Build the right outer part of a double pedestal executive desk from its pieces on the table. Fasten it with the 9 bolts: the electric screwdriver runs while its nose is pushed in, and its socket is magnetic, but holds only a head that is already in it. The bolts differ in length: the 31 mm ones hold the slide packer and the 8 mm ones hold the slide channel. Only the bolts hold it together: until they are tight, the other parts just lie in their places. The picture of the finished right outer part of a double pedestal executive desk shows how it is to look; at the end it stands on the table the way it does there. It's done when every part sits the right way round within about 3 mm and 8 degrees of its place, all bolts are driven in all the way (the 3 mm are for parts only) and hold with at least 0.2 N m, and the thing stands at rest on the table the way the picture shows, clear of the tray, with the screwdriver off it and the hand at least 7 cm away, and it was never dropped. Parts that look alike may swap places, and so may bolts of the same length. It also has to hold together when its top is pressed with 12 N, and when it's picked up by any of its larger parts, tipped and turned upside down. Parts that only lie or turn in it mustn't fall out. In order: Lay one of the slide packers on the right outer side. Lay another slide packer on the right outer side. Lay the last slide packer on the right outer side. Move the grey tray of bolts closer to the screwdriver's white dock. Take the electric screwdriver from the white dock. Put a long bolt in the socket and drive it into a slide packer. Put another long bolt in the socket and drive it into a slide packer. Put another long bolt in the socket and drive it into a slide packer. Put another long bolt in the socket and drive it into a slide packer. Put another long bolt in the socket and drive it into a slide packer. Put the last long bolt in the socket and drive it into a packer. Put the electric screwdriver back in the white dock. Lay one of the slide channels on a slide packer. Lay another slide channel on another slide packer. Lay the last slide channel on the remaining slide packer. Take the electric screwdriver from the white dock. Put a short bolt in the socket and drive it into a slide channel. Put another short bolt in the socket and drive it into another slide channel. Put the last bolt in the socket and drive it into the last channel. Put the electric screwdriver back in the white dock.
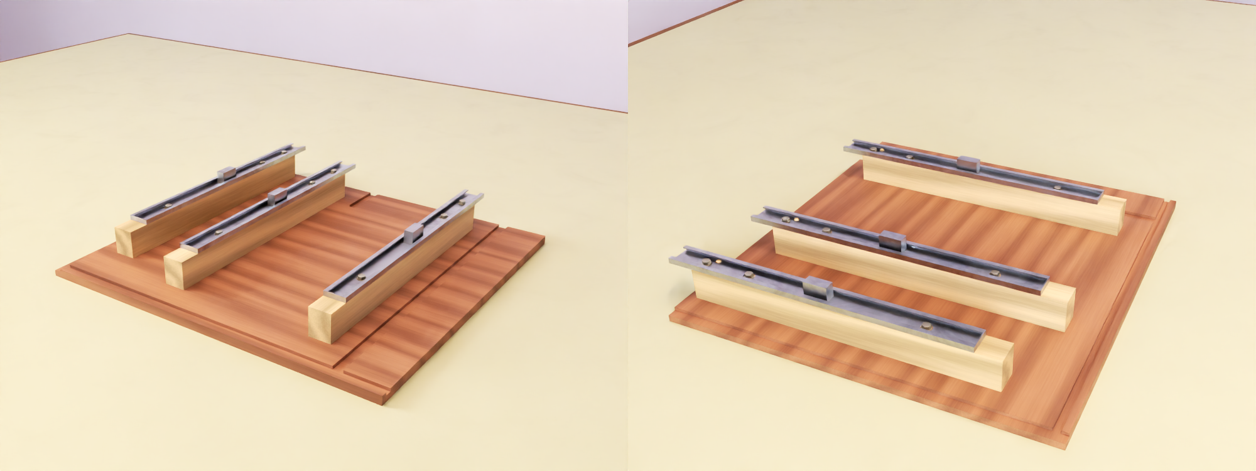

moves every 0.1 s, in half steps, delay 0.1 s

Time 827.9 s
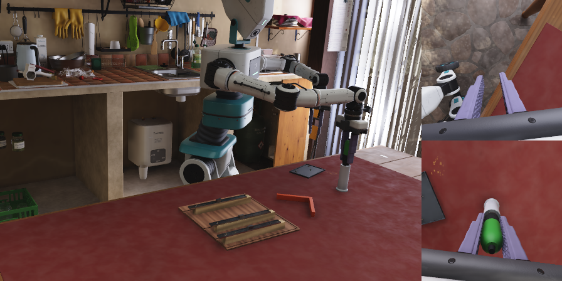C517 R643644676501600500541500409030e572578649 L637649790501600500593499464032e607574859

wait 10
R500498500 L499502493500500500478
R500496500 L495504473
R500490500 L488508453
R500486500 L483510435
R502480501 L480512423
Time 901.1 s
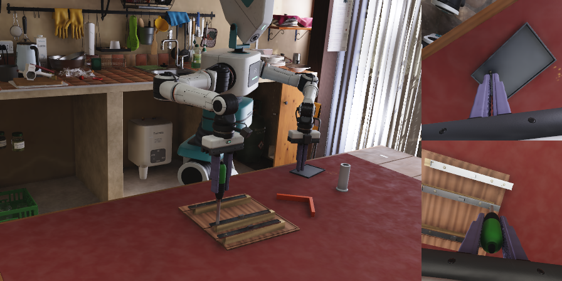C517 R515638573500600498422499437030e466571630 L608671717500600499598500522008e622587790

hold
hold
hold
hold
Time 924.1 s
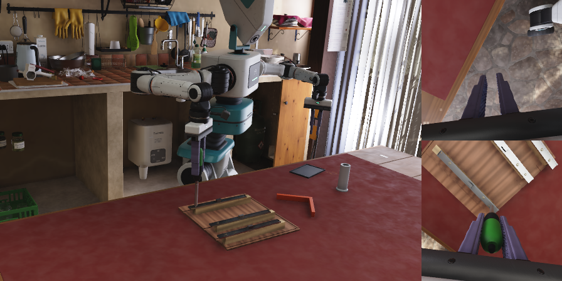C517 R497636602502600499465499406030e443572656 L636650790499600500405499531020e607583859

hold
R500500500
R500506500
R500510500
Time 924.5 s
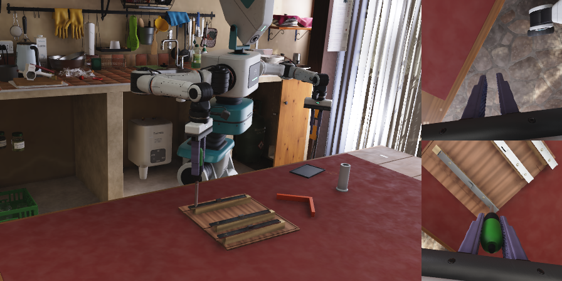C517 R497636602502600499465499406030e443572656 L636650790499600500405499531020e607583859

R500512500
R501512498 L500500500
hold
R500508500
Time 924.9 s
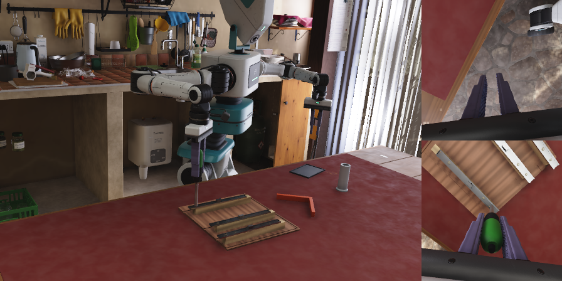C517 R497637602502600499465499406030e443572655 L636650790499600500405499531020e607582859

R500510500
hold
hold
hold
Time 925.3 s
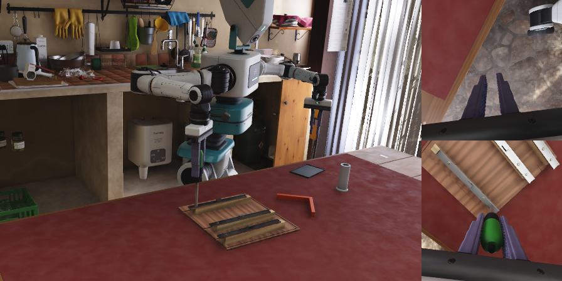C517 R497637602502600499465499406030e443572655 L636650790499600500405499531020e606583859

hold
R499510497
hold
R500508500
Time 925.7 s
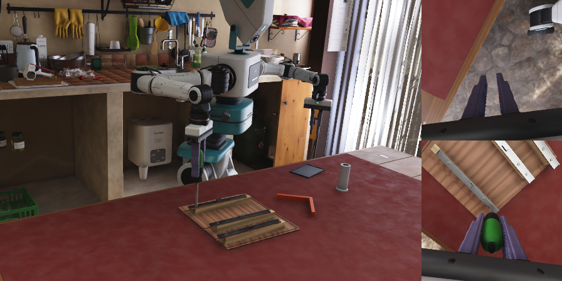C517 R497637602502600499465500406030e443572655 L636650791499600500405499531020e606583859

R502508501
hold
R502508501
hold
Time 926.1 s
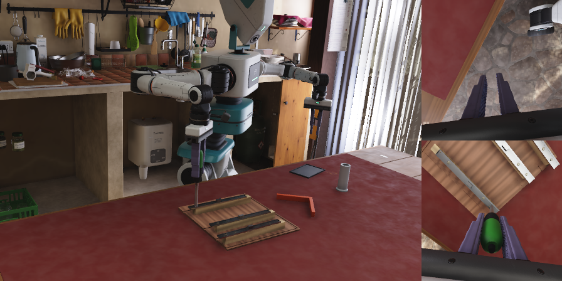C517 R497637602501600498465499406030e443572655 L636650790499600500405499531020e606583859

R503510499
hold
hold
hold
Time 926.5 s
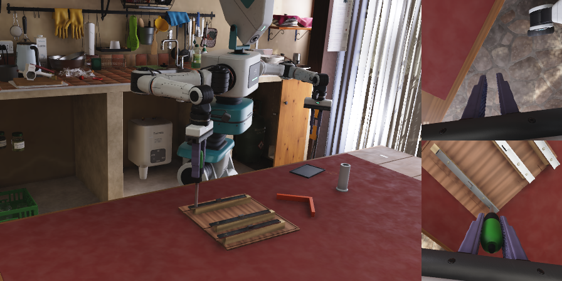C517 R497638602501600499465499406030e443572655 L636650790499600500405499531020e606582859

hold
hold
hold
hold
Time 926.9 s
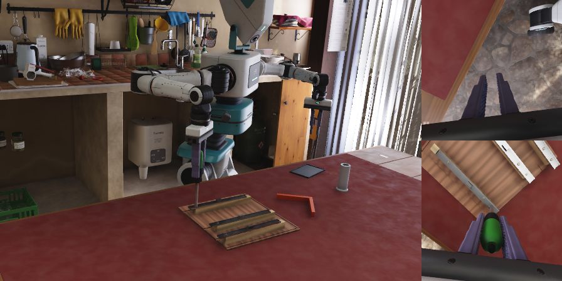C517 R497638602501600498465499406030e443572655 L636650790499600500405499531020e606583859

R502510501
hold
hold
hold
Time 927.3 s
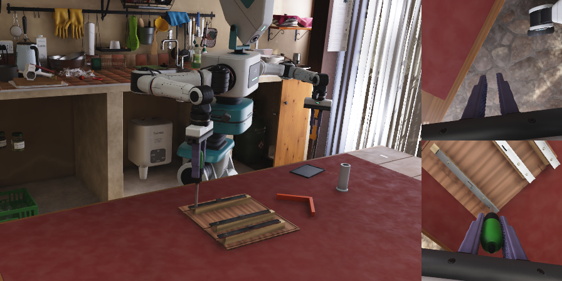C517 R497638602501600498466499406030e443572655 L636650790499600500405499531020e606582859

hold
hold
Re557276500
R505506502497500501500
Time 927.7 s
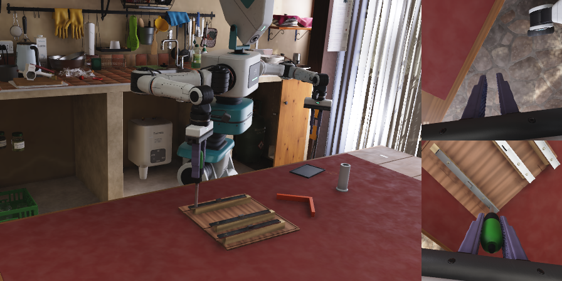C517 R497638602501600498466499406030e443565656 L636650790499600500405499531020e607583859

R518502508491502516500
R533498515484502530500
R537506521480500535500
R532512521479500532500
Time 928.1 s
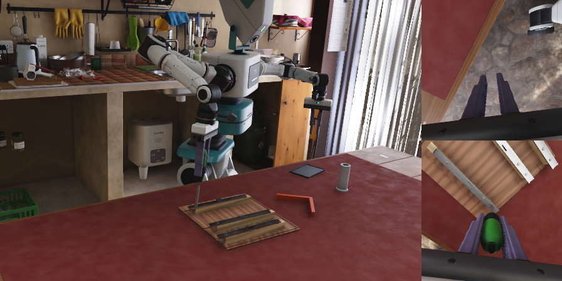C517 R502637605487599489466485407030e458538650 L636650790499600500405499531020e607583859

R528514520482500529500
R526506516485500524500
R516476509492500512500e516508479
R505452502
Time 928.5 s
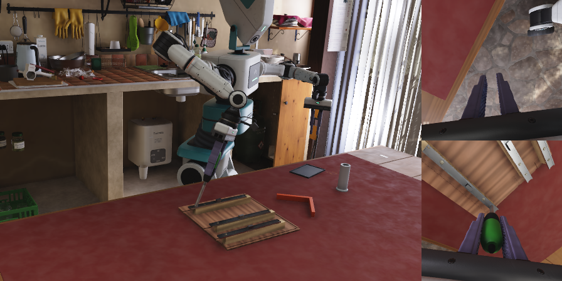C517 R508639609467591476472466410030e467538641 L636650790499600500405499531020e607582859

R500464500500500500500
hold
hold
hold
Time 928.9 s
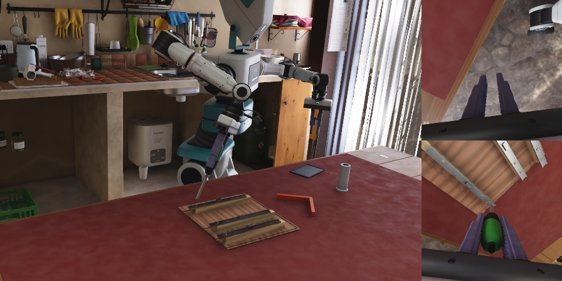C517 R508633609467591476472466410030e466537642 L636650790499600500405499531020e607582859

hold
hold
hold
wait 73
R506498501 L498500504 B498500508
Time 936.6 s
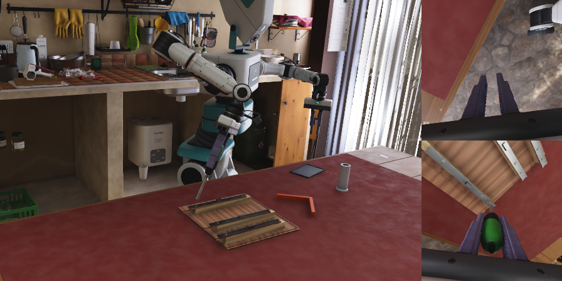C517 R508633609467591476472466410030e466537642 L636650790499600500405499531020e606582859

R522498499500496500500 L494500517500496500500 B495500522
R544498500500490500500 L489500539500490500500 B492500539
R558498502500488500500 L484500550500488500500 B489499552
R559498505500488500500 L480500548500488500500 B487499561
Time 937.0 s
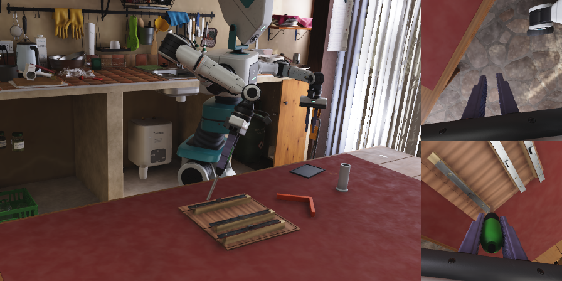C517 R525633610470591472484467407030e480541633 L628650806499600500402499518020e586581874

R550498505500490500500 L481500537500490500500 B486499566
R534498507498494499500 L484500526500494500500 B486499566
B487499560
R492500499500500500500 L503500493500502500500 B490500550
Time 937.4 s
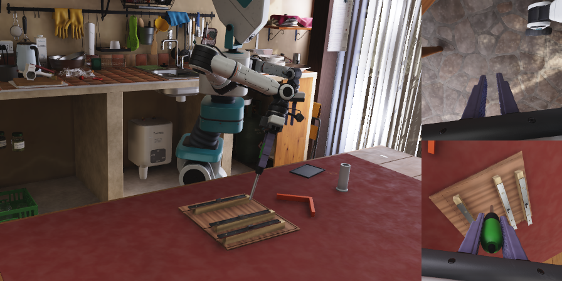C517 R557633618478591465508466406030e505546626 L605650835500600500400500492020e549580889

R472500489500506500500e475486513 L516500479500506500500 B493500537
R455498482500510500500 L527500469500510500500 B496500521
R445498477500512500500 L533500460502512501500
R442498478500512500500 L533500460502512501500
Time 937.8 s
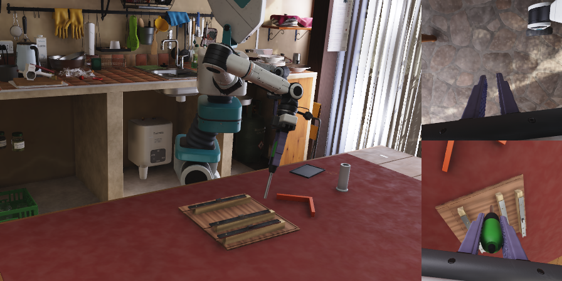C517 R560633620480591464513466407030e505541630 L599650839500600500401500488020e545582889

R456500485500508500500 L525500470500508500500
R476498494500504500500 L514500484500504500500
R490498498
R498498499
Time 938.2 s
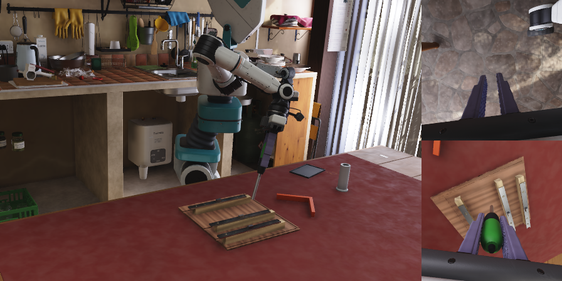C517 R552633617478591466507466406030e500538633 L604650833499600500400499494020e551583886

L500500500
hold
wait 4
R507492503503502499500
R523482508507508494500
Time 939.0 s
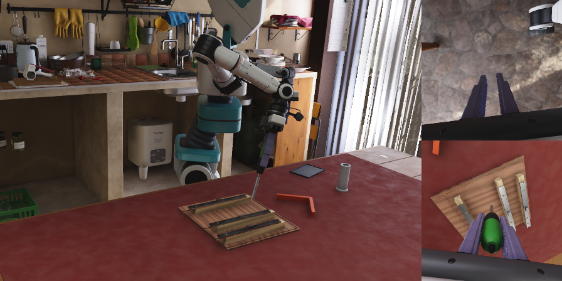C517 R552633617478591466507467406030e500538633 L604650833499600500400499494020e551583886

R542470515511514490500
R562460519515518487500
R574456527515522487500
R581458535517522486500
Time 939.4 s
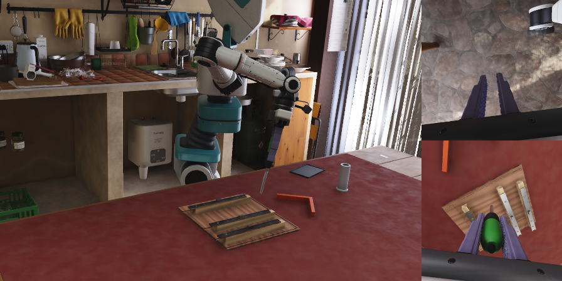C517 R563625621482596477493476403030e504541630 L603650833499600500400499494020e551583886

R587462540517520488500
R591466546516518490500
R583474544515514491500
R566482534510510493500e556556479
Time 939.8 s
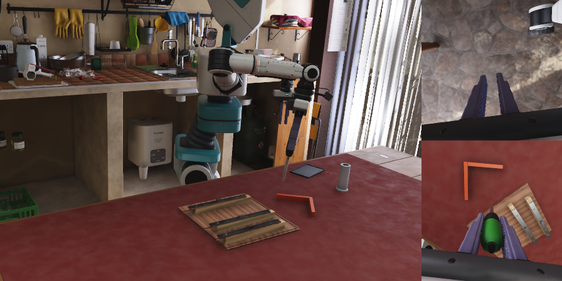C517 R582617630488599492477489403030e518551624 L604650833499600500400499494020e551583886

R551486528507508494500
R548488526506506496500e551558488
R542490523505506498500e546538495
R535492520503506497500
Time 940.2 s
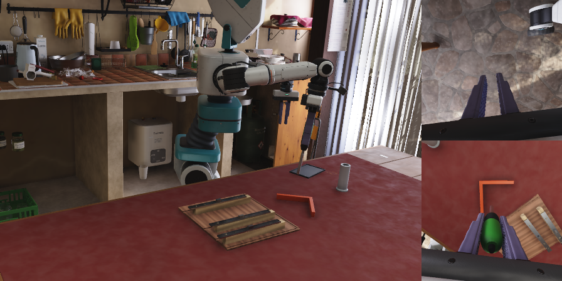C517 R593615636491600499471496404030e529562621 L604650833499600500400499494020e551583886

R530490520503504497500
R530488520503502497500
R532490521503502497500
R532490521503504497500
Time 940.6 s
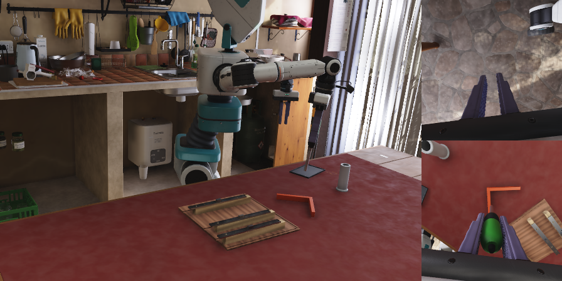C517 R600613640491600501468498405030e534552624 L603650833499600500400499494020e551583886

R546488530503506497500
R572486546504508495500
R587486559502508495500
R589486565502508495500
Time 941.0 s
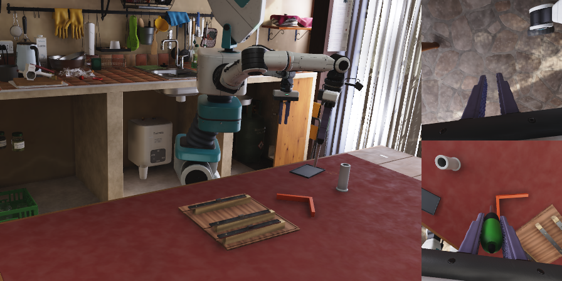C517 R613611649493600504464501407030e546539632 L603650833499600501400499494020e551583886

R584488567501508494500
R581490568497508492500e570482554
R577494568494510493500
R571500565494510493500
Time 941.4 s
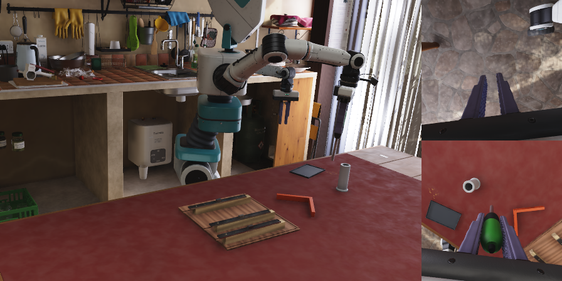C517 R631609664497600503458502409030e562534645 L603650833499600500400499494020e551583886

R560504556494508493500e549494546
R542510543494506493500e538508528
R526512525495504496500
R512512512
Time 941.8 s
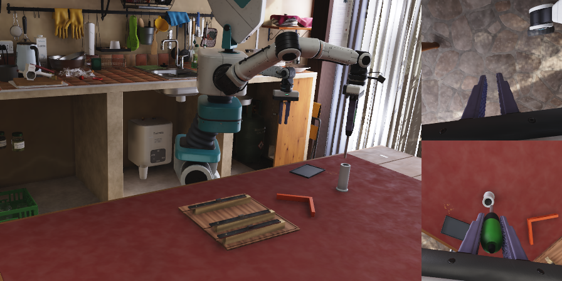C517 R642611675501600499453499412030e571534653 L604650833499600500400499494020e551583886

R505510504
R501508498
R499504497
hold
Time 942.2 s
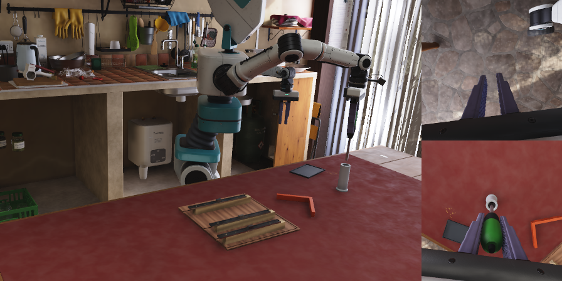C517 R644614676501600498453499412030e572534653 L604650833499600500400499494020e551583886

hold
R500498500
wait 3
R500502500
R498508499
R498516499
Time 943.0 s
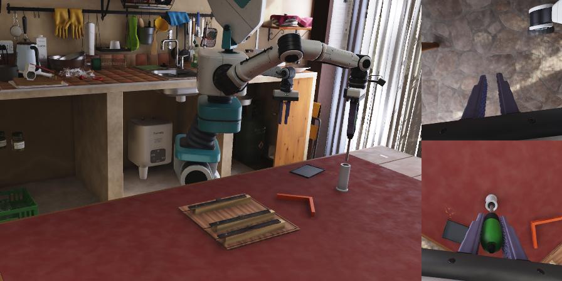C517 R644614676501600498453499412030e572535653 L604650833499600500400499494020e551583886

R500522500
R500532500
R500542500
R500552500501500498500e507522490
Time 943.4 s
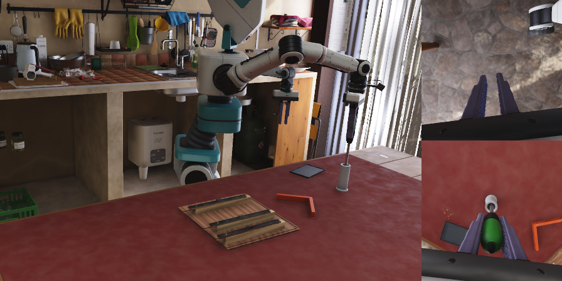C517 R644621676501600498453499412030e574537653 L604650833499600500400499494020e551583886

R500562500
R500564500
R501562498
R502548501
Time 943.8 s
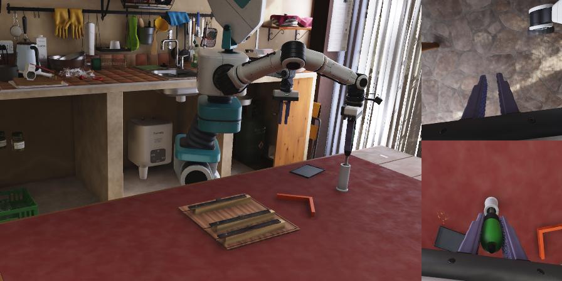C517 R644635676502600499453500412030e576542652 L604650833499600500400499494020e551583886

R500534500
R500522500
R499516502
R499510502
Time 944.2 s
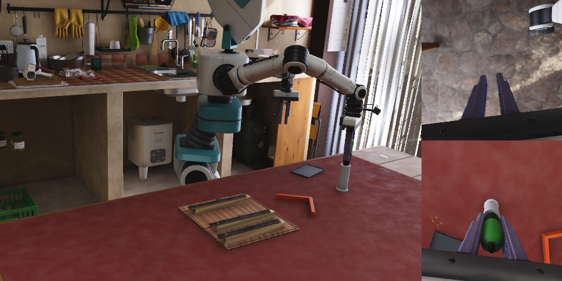C517 R644642676502600499453500412030e578545652 L604650833499600500400499494020e551583886

R500508500
hold
R501502498
hold
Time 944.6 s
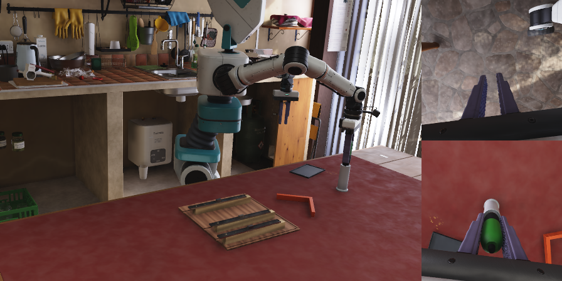C517 R643644676502600499453500412030e578545652 L603650833499600500400499494020e551583886

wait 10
R501502498498500499530
hold
hold
hold
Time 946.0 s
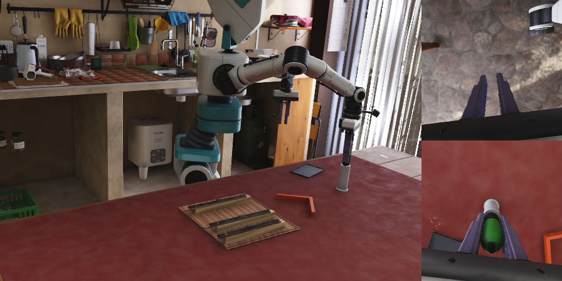C517 R643644676502600498453500412045e578545652 L603650833499600500400499494020e551583886

R500502500
hold
R500498500
R500488500
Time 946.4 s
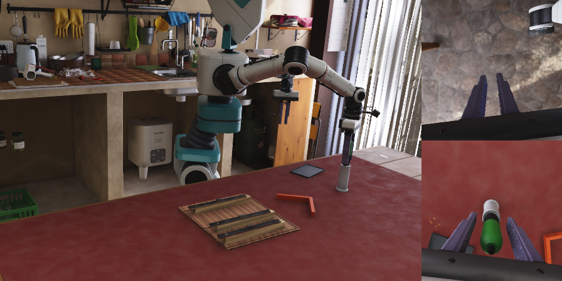C517 R644644676502600498453499412060e578545653 L603650833499600500400499494020e551583886

R497476501
R497462501
R499448502e487486494
R499434502
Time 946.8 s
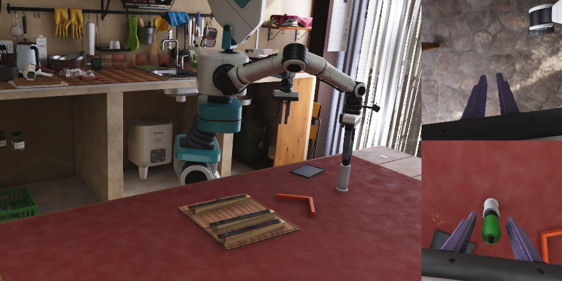C517 R643636676502600498453500412060e576542652 L603650833499600500400499494020e551583886

R497428501
R499426502
R501432503
R501444503
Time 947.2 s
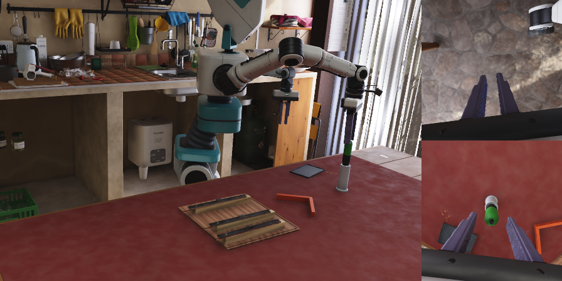C517 R643620676503600498453500412060e572536652 L603650833499600500400499494020e551583886

R500458500
R500478500
hold
hold
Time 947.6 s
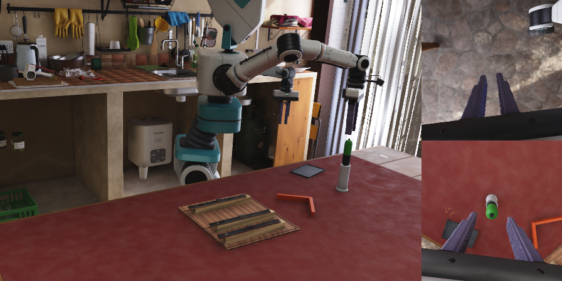C517 R643614676502600498453499412060e572534653 L603650833499600500400499494020e551583886

hold
hold
hold
hold
